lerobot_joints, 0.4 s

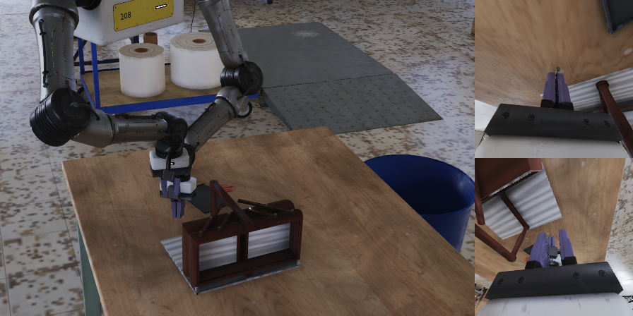R joints 55 36 -108 115 45 -71 -54, 309 -125 207, 0 1 -100, -56 -83 -1, 20. L joints 20 16 -94 86 13 -62 28, 216 -10 40, 12 -13 -98, 88 48 5, 2. Torso joints 600. Base. Camera 1549 -1258 1174, -59 66 -46, 74 67 2
{"right_j1.pos": 54.5, "right_j2.pos": 35.6, "right_j3.pos": -107.6, "right_j4.pos": 115.1, "right_j5.pos": 45.4, "right_j6.pos": -71.3, "right_j7.pos": -53.9, "right_grip.pos": 22, "left_j1.pos": 20.5, "left_j2.pos": 15.8, "left_j3.pos": -94.1, "left_j4.pos": 85.7, "left_j5.pos": 13.0, "left_j6.pos": -61.7, "left_j7.pos": 28.0, "left_grip.pos": 2, "t1.pos": 599.5, "forward.pos": 0.0, "left.pos": 0.0, "turn_left.pos": 0.0}

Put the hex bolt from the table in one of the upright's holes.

{"right_j1.pos": 50.1, "right_j2.pos": 27.3, "right_j3.pos": -106.9, "right_j4.pos": 111.8, "right_j5.pos": 42.3, "right_j6.pos": -74.9, "right_j7.pos": -46.0, "right_grip.pos": 22, "left_j1.pos": 25.6, "left_j2.pos": 15.1, "left_j3.pos": -104.4, "left_j4.pos": 87.8, "left_j5.pos": 1.5, "left_j6.pos": -66.4, "left_j7.pos": 18.2, "left_grip.pos": 4, "t1.pos": 599.4, "forward.pos": -0.1, "left.pos": -0.1, "turn_left.pos": 0.0}
